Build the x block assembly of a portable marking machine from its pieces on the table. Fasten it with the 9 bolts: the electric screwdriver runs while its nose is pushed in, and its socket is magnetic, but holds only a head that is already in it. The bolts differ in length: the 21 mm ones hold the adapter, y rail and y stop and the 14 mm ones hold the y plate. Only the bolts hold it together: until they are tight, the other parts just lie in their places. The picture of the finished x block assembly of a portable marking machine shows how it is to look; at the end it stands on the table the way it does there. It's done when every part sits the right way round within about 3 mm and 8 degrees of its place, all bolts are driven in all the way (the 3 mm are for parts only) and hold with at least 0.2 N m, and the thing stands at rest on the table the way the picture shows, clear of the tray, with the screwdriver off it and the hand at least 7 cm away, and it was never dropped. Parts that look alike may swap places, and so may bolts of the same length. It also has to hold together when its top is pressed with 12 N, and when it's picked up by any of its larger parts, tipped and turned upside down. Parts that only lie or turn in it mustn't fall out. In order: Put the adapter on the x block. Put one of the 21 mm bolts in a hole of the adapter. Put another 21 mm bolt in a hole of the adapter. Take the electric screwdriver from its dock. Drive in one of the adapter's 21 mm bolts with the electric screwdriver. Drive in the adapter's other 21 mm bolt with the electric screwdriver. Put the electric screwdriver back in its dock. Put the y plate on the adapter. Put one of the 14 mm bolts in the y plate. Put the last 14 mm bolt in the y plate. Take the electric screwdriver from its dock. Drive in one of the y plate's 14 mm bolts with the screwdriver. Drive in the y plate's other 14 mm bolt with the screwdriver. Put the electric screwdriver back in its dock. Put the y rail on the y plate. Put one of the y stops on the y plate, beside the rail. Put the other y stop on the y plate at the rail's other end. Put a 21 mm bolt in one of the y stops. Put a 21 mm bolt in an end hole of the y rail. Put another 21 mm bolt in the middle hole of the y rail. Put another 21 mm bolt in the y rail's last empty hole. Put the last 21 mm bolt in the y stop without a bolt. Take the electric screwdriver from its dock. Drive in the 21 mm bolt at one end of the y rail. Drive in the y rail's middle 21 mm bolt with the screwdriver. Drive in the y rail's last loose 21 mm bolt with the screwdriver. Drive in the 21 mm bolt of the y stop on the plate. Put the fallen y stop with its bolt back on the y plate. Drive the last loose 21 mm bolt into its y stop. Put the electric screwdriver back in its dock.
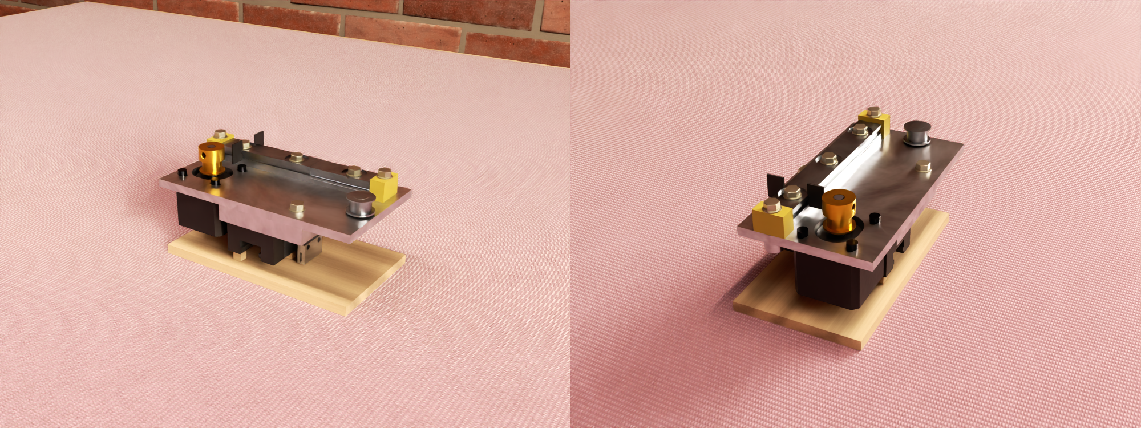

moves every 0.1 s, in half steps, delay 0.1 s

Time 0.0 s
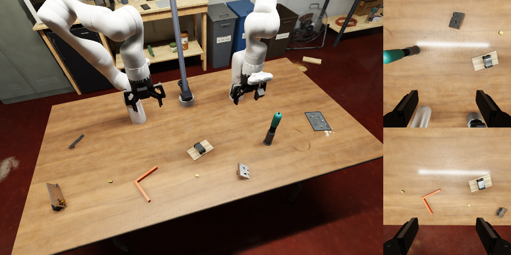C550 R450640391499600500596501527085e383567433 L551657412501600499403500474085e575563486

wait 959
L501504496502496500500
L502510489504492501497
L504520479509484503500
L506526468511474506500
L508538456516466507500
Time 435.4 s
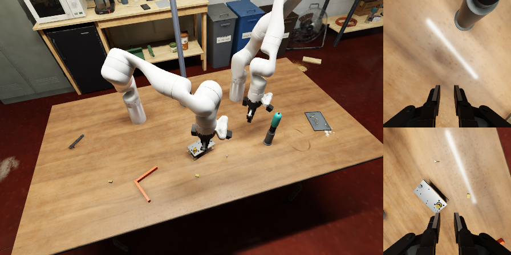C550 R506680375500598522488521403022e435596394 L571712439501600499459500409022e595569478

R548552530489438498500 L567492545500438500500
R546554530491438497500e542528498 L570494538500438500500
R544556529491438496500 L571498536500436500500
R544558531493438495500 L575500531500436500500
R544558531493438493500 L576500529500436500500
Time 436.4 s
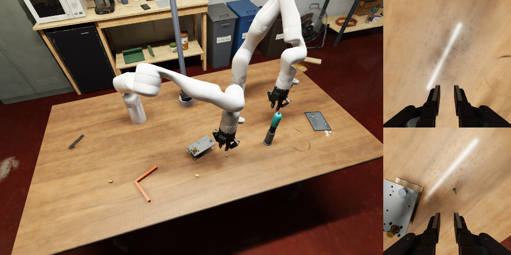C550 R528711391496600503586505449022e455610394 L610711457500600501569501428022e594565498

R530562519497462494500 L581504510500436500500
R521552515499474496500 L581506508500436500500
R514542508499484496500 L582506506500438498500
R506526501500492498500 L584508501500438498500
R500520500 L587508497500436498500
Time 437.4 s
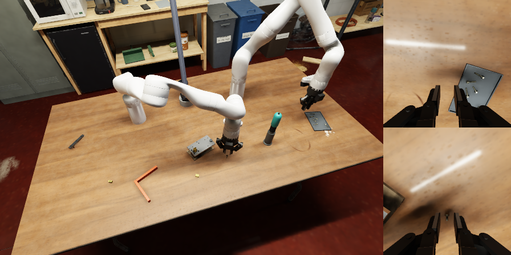C550 R534726394499600501597501475022e461620391 L654715457499600501593501537022e614574490

L583526477500442500500
L575528476500452500500
L563528478500462498500
L542528482500474498500
L526526487500484498500
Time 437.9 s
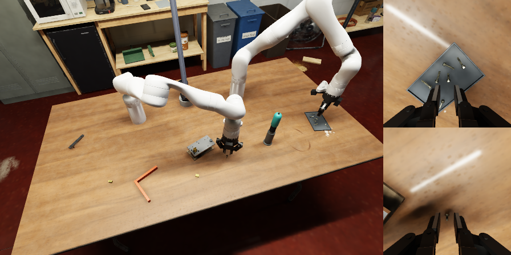C550 R534726394499600501597501475022e461620391 L674722452499600500567501574022e625585480

L513522494
L504516499
L500508500
L500504500500500500500
hold
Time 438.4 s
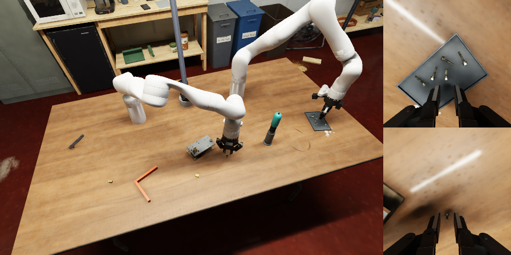C550 R534726394499600501597501475022e461620391 L676727450499600500564501577022e629589477

hold
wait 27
R500502500500498500496
R500504500500492500500
R500510500500484500500
R498514498500478498500
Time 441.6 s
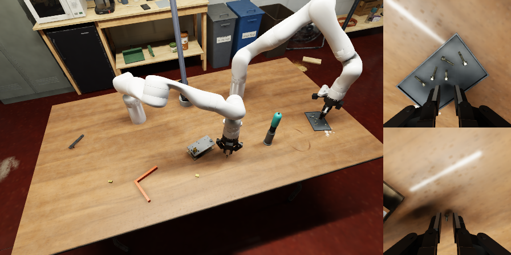C550 R534727394499600501598501479018e461620391 L676727450499600500564501577022e629589477

R497518496500478498500
R499516496500484500500
R500514502
R500510502500500500500
R500508500500508500500
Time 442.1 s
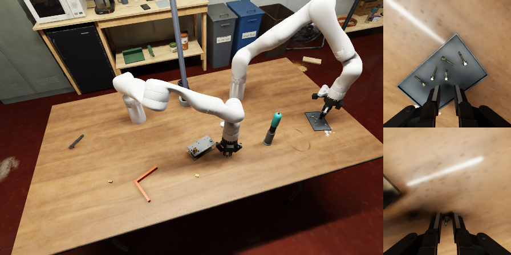C550 R534731394499600501600501492018e461623389 L676727450499600500564501577022e629589477

R502504498500516500500e502504498
R502502500500520500500
R500502500500520500500
R500502500500516500500
R500502500
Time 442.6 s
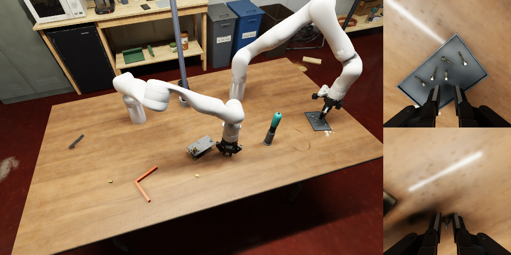C550 R534732394499600501598501478018e462623390 L676727450499600500564501577022e629589477

hold
R500502500
R500502500500500500482
hold
hold
hold
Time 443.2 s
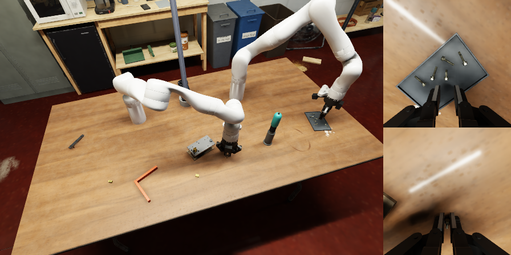C550 R534732394499600501597501476008e462623390 L676727450499600500564501577022e629589477

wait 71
R500498500
R500490500
R500476500502502500500
R496460501504504497500
R487448504509508496500
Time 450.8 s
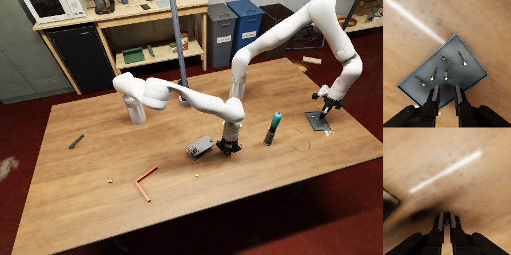C550 R534729394500600502597501475008e461622390 L676727450499600500564501577022e629589477

R479436508517512493500
R471426507526516489500
R461426509534520486500e403484457
R454430514538526483500
R453432521541528478500
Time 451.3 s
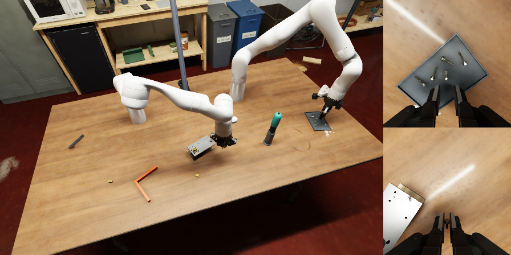C550 R527712396510597521592499462008e445615384 L676727450499600500564501577022e629589477

R453440521542530474500
R448454517544530472500
R449468519543530470500e340550456
R447478520541530466500
R446488518536530465500
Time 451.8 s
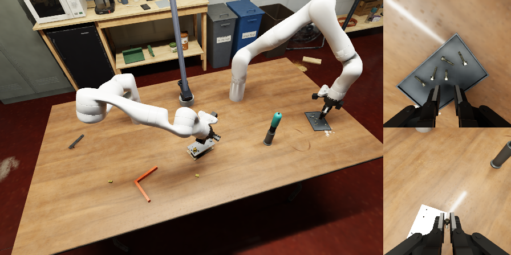C550 R514699402540579547578497437008e409617373 L676727450499600500564501577022e629589477

R448498515536532463500
R450512515533530459500
R450526513531530458500
R452536515527530461500
R456540514522526464500
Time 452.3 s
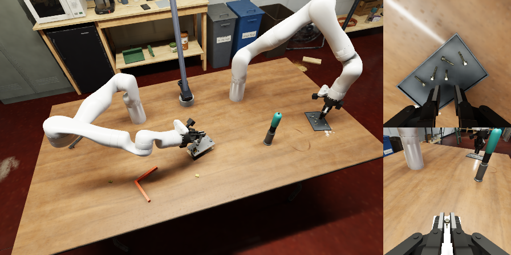C550 R500702405575544549557496418008e367646370 L676727450499600500564501577022e629589477

R466540514517522469500
R475542511512516477500
R485538509508510486500
R489532504503506493500
R494524501502502498500
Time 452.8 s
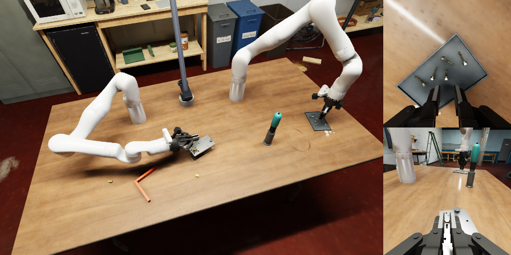C550 R493712408589520540542496409008e345684382 L676727450499600500564501577022e629589477

R498518498
R500512500
R500508500
hold
hold
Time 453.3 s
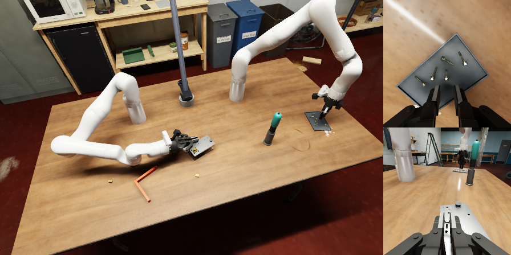C550 R493716408590520540541496409008e344689384 L676727450499600500564501577022e629589477

hold
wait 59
R498502500
R498504498500500502500
R498504498
R498504500498500502500
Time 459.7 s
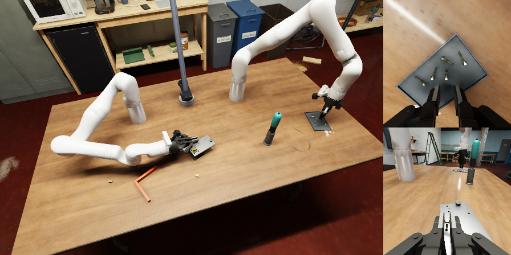C550 R492717408589520540541496409008e343689384 L676727450499600500564501577022e629589477

hold
R500504500
hold
R500502500
hold
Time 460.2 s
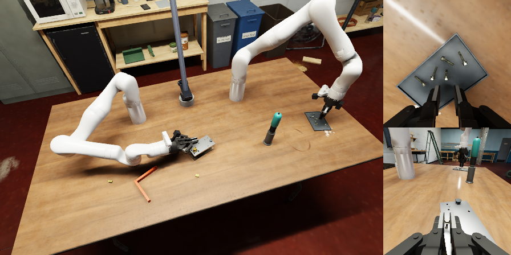C550 R492717408589521540542496409008e343688384 L676727450499600500564501577022e629589477

R500502502
R500504500
hold
R502502498
hold
R499502496
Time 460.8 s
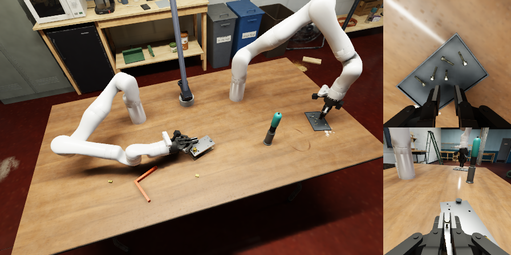C550 R492718408589521540542496409008e344689384 L676727450499600500564501577022e629589477

R498502498
hold
R498502500
hold
hold
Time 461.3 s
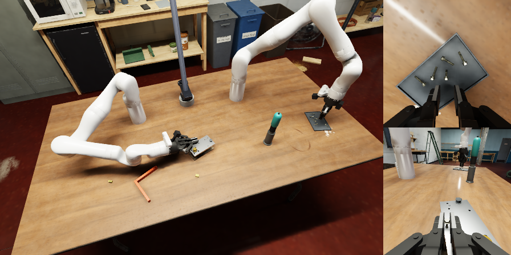C550 R492718408589521540542496409008e344690384 L676727450499600500564501577022e629589477

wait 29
R500500500
hold
hold
R500498502500500500514
R500498500500500500509
hold
hold
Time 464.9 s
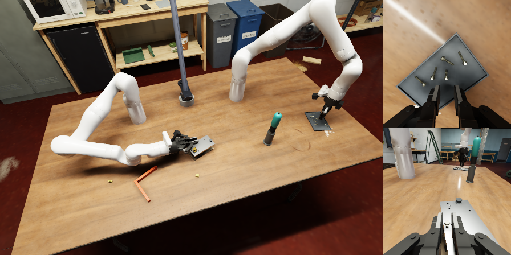C550 R492718408589521540542496409023e344689384 L676727450499600500564501577022e629589477

hold
hold
hold
R500498500
R498496498
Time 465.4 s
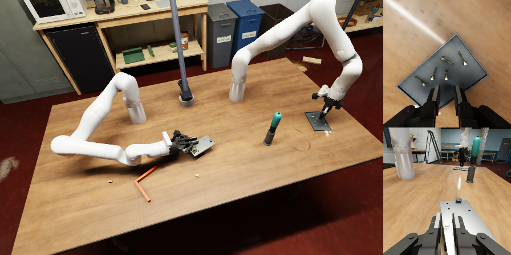C550 R492718408589521540541496409017e344689384 L676727450499600500564501577022e629589477

R493492497
R491488494
R484482491
R476476490
R469470487
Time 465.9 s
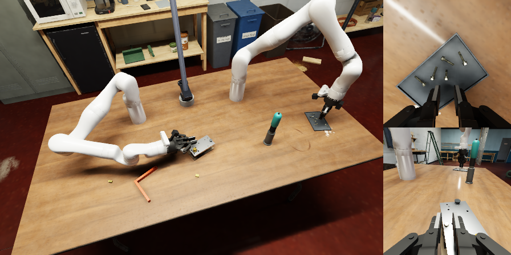C550 R490715406589521540541496409017e342687385 L676727450499600500564501577022e629589477

R465466488
R471468487
R482476493
R491488497
hold
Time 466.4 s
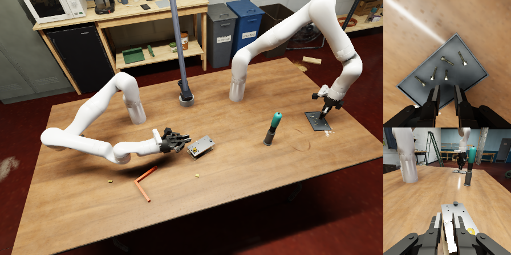C550 R483708404589522540541496409017e335681389 L676727450499600500564501577022e629589477

hold
R500500500
hold
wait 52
L500500500500500500493
L502502500
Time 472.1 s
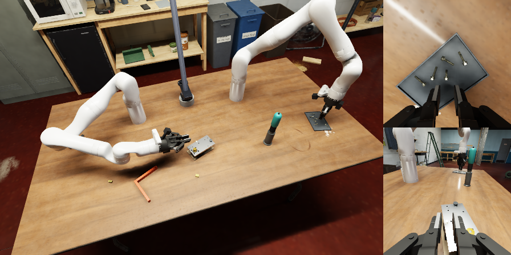C550 R482708404589521540541496409017e335681389 L676727450499600500564501577022e629589477

L502508498500502500500
L504514497
L504518497500504500500
L504518499
L500518500
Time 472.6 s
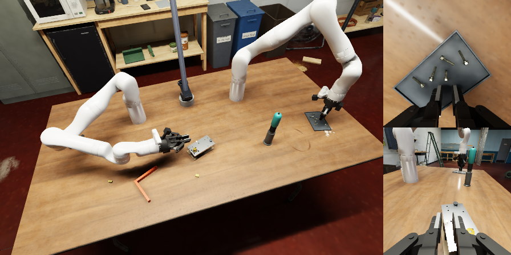C550 R482708404589521540541496409017e335681389 L677729450499600500565500576015e631591476

L498512500
L496506501
L494502501
L490500502
L491498504
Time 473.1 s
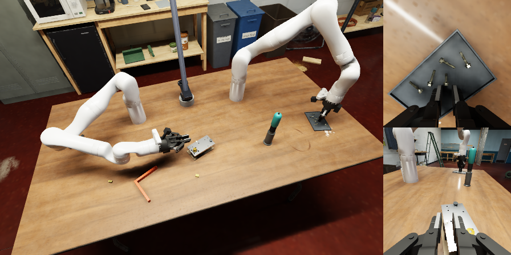C550 R482708404589521540541496409017e335681389 L676732450499600500565501576015e632592476

L491500506
L495504507
L499504504
hold
L500502502500500500492
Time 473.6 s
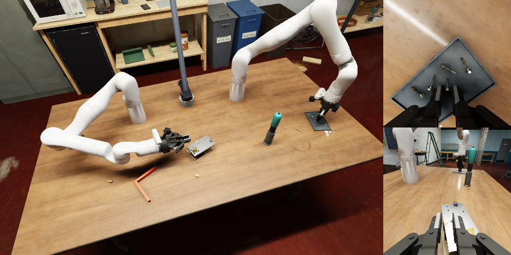C550 R482708404589521540541496409017e335681389 L674732451499600500565501576015e631591476

L500502502500500500492
L500502502500500500492
hold
L498504500
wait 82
L498500500
L498498498
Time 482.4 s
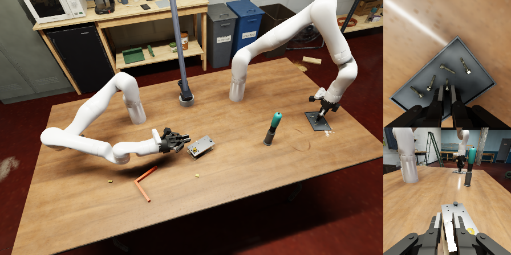C550 R482708404589521540541496409017e335681389 L675732451499600500565501576008e631591477

L500488498
L500476500
L499466496
L496462489500498500500
L489462474500496500500
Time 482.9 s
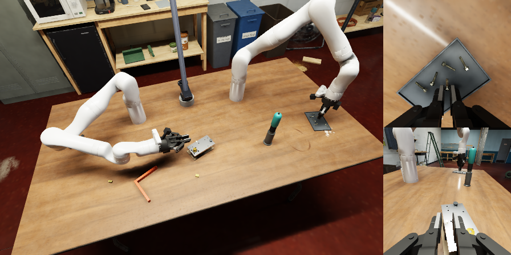C550 R482708404589521540541496409017e335681389 L674727451499600500565501576008e629589478

L480464459500494500500
L467472443500492500500
L459478432502488500500
L452482425502486502500
L447482422500486502500
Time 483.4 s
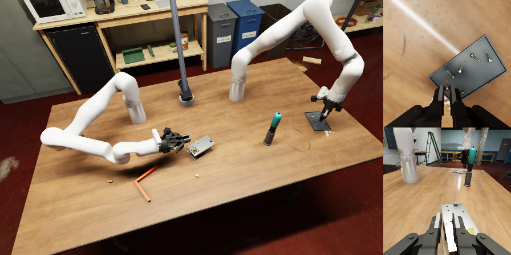C550 R483708404589521540542496409017e335681389 L667719437499600500559500581008e621585472

L446482424500486500500
L438484424500486500500
L436488426500484500500
L436488428500484500500
L433486433500484500500
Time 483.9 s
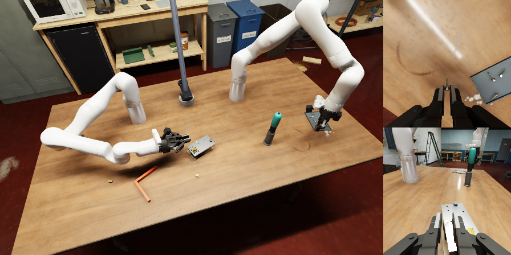C550 R482708404589521540542496409017e335681389 L651715417499600500547501588008e610584461

L426486436500484500500
L423486443500484500500
L423486445500484500500
L424490451500484500500
L419496454500482502500
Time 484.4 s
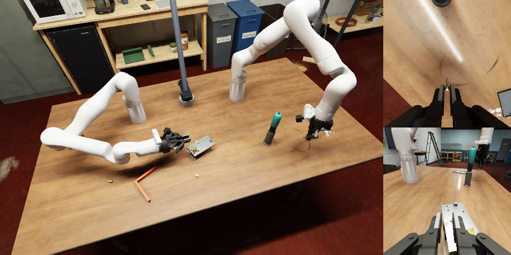C550 R483708404589521540542496409017e335681389 L632711401499600500533501594008e597583452

L413500457500482502500
L412500461500482500500
L413504467502484500500e454500484
L412504471500484500500
L408508476500484500500
